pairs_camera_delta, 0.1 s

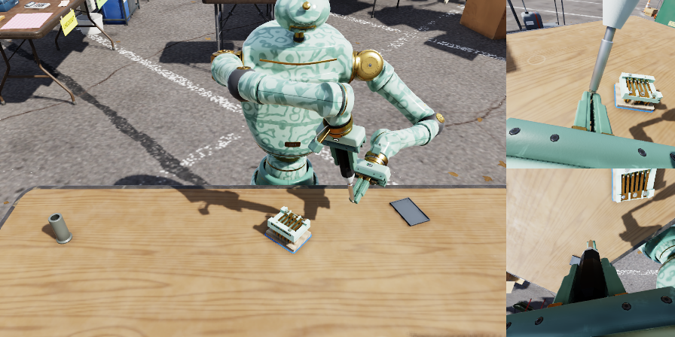R 242 -17 1014, 29 66 69, -79 -25 57, 33. L 301 88 1140, -53 80 -28, -75 -29 59, 4. Base. Camera 1695, 0 -78 -63

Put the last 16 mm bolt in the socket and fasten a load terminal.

R: position x=+0 y=+0 z=+0 rotation rx=+0.3 ry=+0.2 rz=-0.3 grip=-33 | L: position x=-1 y=-4 z=-3 rotation rx=+1.0 ry=+0.6 rz=-0.8 grip=-4
